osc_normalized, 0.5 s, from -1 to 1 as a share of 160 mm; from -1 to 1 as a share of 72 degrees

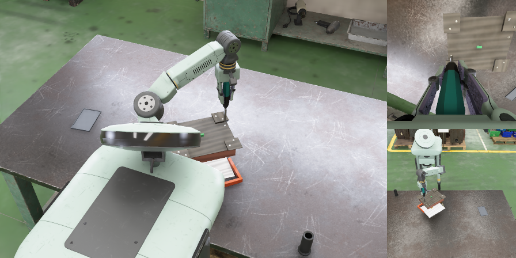R 757 4 343, 1 0 -100, -59 80 -1, 27. Base. Camera -529 -409 1448, 67 29 -69, 39 -92 -1

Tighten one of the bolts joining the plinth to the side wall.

[-0.003, -0.009, 0.001, 0.002, 0.000, 0.797, 1.00, 0.000, 0.000, 0.000]
